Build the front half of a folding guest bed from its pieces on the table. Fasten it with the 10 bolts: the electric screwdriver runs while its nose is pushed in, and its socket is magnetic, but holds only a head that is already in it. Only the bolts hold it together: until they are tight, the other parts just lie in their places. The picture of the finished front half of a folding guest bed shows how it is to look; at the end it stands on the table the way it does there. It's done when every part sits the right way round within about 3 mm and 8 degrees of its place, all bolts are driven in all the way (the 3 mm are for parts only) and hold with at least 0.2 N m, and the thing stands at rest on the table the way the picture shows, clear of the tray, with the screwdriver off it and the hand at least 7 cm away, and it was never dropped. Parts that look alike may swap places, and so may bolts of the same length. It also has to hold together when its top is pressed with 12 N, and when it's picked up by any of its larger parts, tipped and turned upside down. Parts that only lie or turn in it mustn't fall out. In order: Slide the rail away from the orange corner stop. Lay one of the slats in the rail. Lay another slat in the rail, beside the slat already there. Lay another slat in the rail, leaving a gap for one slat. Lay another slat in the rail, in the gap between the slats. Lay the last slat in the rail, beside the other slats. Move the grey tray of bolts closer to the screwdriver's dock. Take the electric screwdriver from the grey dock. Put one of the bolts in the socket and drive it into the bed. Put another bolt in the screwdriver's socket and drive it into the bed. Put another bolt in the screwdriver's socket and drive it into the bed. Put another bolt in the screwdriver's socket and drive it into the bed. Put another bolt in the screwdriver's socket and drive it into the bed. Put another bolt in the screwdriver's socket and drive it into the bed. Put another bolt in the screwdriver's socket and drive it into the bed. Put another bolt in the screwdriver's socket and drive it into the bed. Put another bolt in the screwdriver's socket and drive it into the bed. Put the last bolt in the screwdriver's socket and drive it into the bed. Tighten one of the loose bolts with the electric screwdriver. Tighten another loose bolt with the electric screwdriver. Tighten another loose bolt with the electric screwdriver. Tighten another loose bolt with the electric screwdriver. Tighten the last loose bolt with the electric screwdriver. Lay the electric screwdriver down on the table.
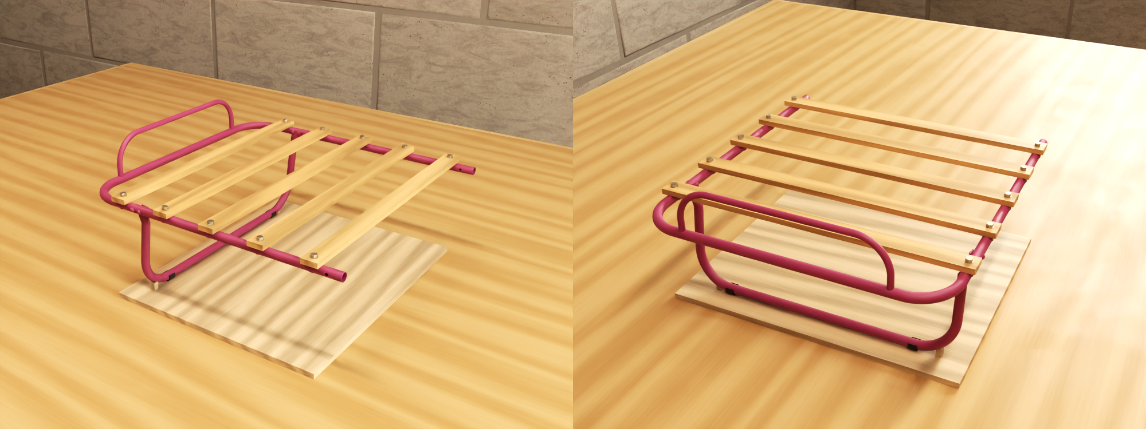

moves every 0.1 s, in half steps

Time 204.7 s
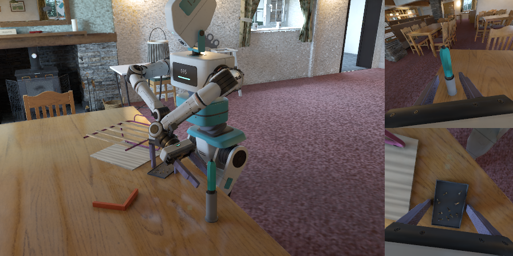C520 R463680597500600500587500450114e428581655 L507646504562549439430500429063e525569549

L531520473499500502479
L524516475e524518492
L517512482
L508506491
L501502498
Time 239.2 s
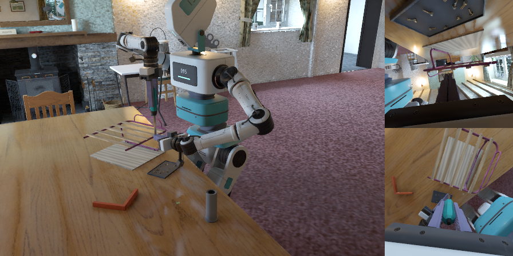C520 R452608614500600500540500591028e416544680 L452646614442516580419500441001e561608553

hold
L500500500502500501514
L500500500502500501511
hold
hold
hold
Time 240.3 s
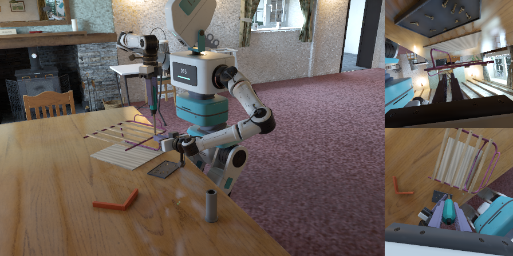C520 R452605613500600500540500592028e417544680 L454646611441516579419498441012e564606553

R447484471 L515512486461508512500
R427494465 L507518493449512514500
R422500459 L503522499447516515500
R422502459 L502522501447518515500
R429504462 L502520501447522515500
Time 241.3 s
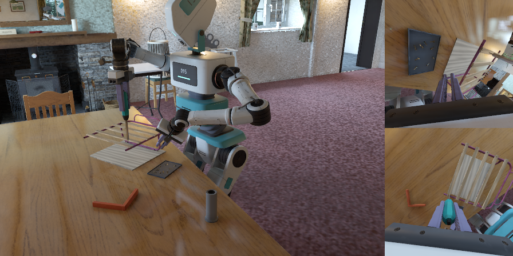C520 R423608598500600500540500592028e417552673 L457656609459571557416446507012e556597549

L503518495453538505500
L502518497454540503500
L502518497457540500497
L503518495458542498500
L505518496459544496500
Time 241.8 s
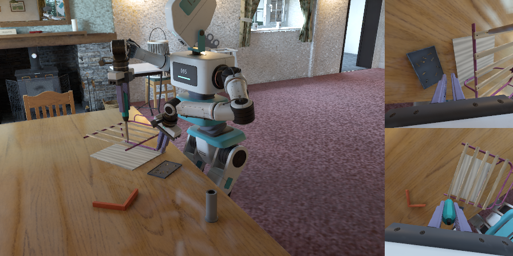C520 R422609598500600500540500591028e417552673 L458661608475590535430458558015e540596547

L505516496461544493500
L505514496463544490505e420482508
L503512495465546488500
L504514493468546486500
L503520495476540486500
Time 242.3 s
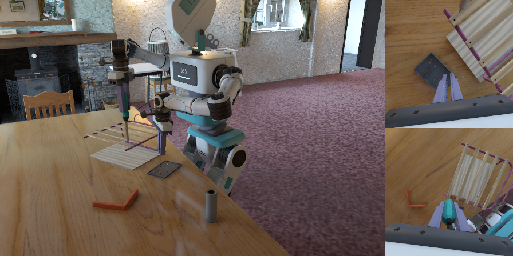C520 R422609598500600500540500591028e417552673 L459665606494599509462489592010e519592550

L502528497481530489500
L503532499490516493500
L502530501497506498500
L500516500
L500504500
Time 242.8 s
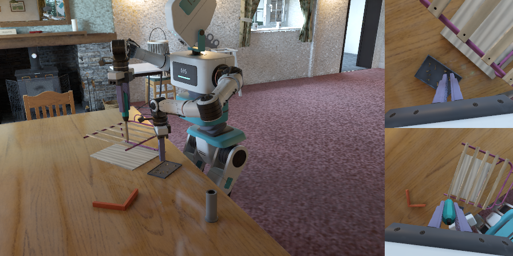C520 R422609598500600500540500591028e417552673 L460672606500600500476500597010e512594553

hold
hold
hold
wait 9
R503498499
R508504496
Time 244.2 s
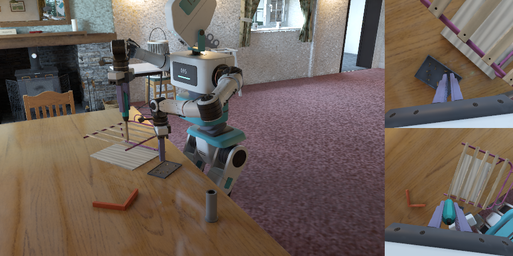C520 R423609598500600500540500591028e417552673 L460672606500600500476500597010e512594552

R514510493
R511510495
R504508498
R502506501
hold
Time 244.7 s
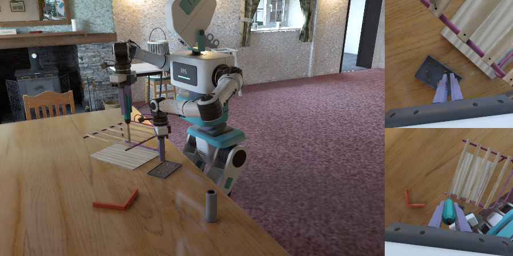C520 R425612597500600500540500591028e417553672 L460672606500600500476500597010e512594552

R502500501
R502502501
R500504500
hold
R500500500
hold
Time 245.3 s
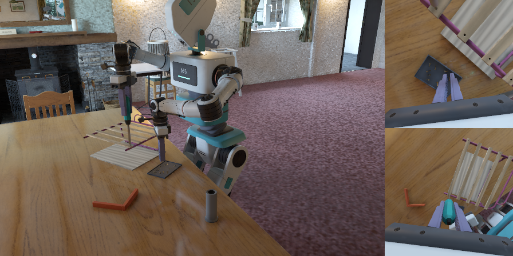C520 R425613597500600500540500591028e417554672 L460672606500600500476500597010e512594552

hold
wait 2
R500502500
R499508502
R499508502
hold
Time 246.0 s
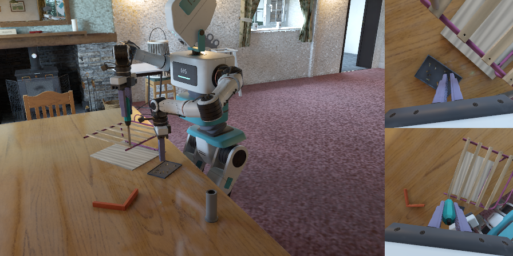C520 R425614598500600500540500591028e416554672 L460672606500600500476500597010e512594552

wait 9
L500502500
R500502500 L504512501
L511524502
R497504498 L511528502500498500500
R495504497 L506524502
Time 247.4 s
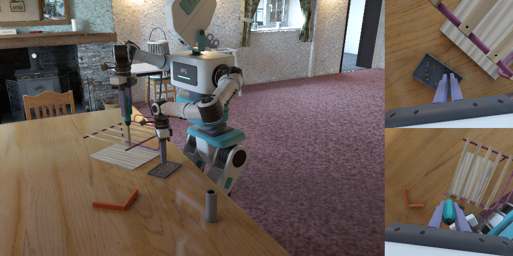C520 R424614597500600500540500592028e416554672 L461677606500600500475500597010e513596553

R501504496 L504520501
R507502497 L501516498500500500490
R508502503 L500510500
R504504508
R497502505
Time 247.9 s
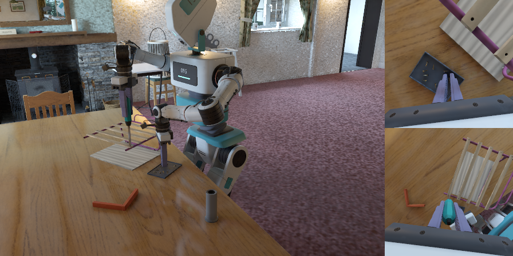C520 R425614598499600499540501591028e416554673 L462680606500600500475500597002e513598553

R493502500
R496502495
R503502492
R507502497
R505502503
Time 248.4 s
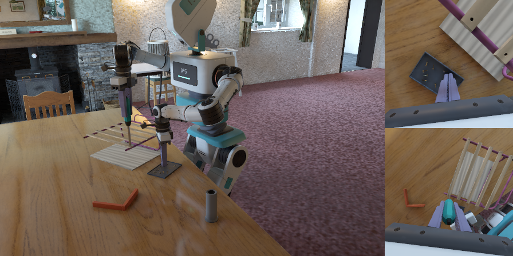C520 R425614597500600500541500591028e417554671 L462680606500600500475500597002e513598553

R499502504
R492502502
R495502497
R499502494
R505502496
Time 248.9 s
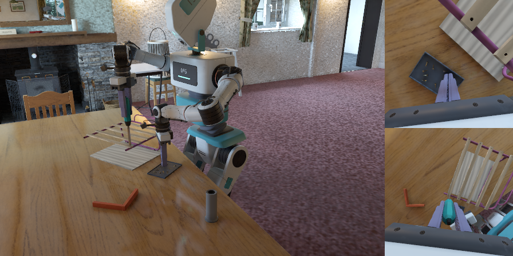C520 R425614597501600500540500591028e416555672 L462680606500600500475500597002e513598553

R506502502
R502502504
R495502504
R494502501
R496502495
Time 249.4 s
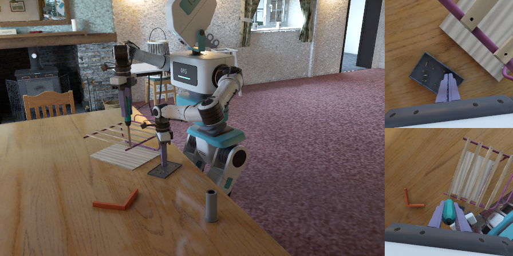C520 R424614598501600499540500591028e415555673 L462680606500600500475500597002e513598553

R501502496
R504502498
hold
R500502500
hold
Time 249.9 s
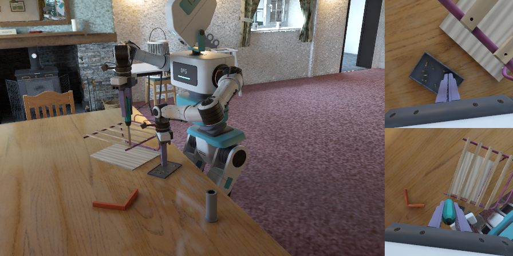C520 R425614597500600500540500591028e416555672 L462680606500600500475500597002e513598553

hold
R500502500
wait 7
R500504500
R500512500
R500514500
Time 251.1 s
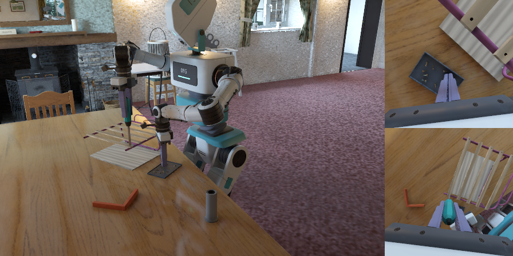C520 R425615597500600500540500591028e416555672 L462680606500600500475500597002e513598553

R500512500
hold
hold
hold
hold
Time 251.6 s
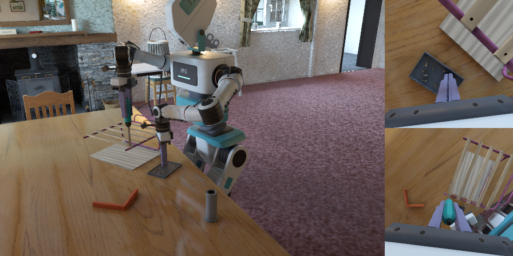C520 R425615597500600499540501591028e416555672 L462680606500600500475500597002e513598553

hold
hold
hold
hold
R500506500
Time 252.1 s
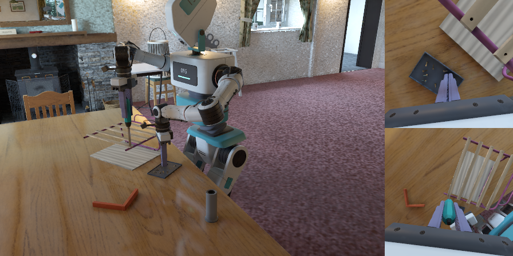C520 R425615597500600499540501591028e416555672 L462680606500600500475500597002e513598553

R500500500
R500498500
hold
R500502500
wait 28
L500502500
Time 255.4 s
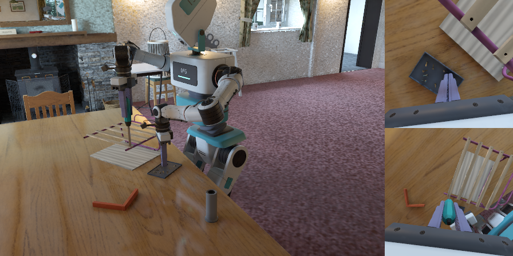C520 R425615597500600500540500591028e416555672 L462680606500600500475500597002e513598553

L501488498
R500500500 L501470498
R500498500502496501500 L498456503507488504500
R500496500502490501500 L496454507516474508500
R500490500 L493464507524464511500
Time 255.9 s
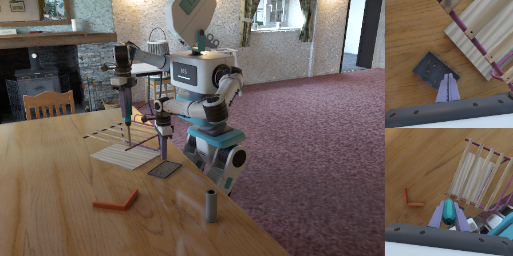C520 R425614597500600500536500593028e416555672 L461670607495600508463491592002e518595551

R500480500 L492478509529458515500
R500458500 L492484509533454512500
R502442501e519470501 L490482510535454512500
R525450517 L489482509538456509500
R555470537500502500500 L492482509537458506500
